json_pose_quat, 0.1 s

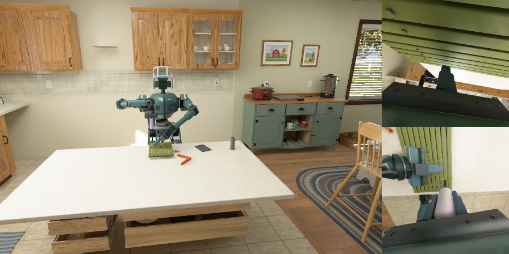R 454 -127 981, 0 0 -100, 17 -99 0, 33. L 506 -105 820, -11 -73 -67, 99 -14 -1, 0. Base. Camera 2499 -86 1568, -95 14 -29, 15 99 0
{"right": {"position": [0.454, -0.127, 0.981], "rotation": [0.002, -0.996, -0.086, 0.000], "gripper": 0.033}, "left": {"position": [0.506, -0.105, 0.820], "rotation": [0.264, 0.689, 0.601, -0.308], "gripper": 0.000}, "base": [0.000, 0.000, 0.000]}

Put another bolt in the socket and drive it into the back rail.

{"right": {"position": [0.453, -0.128, 0.975], "rotation": [0.001, -0.996, -0.087, -0.001], "gripper": 0.001}, "left": {"position": [0.506, -0.105, 0.813], "rotation": [0.266, 0.688, 0.601, -0.307]}}
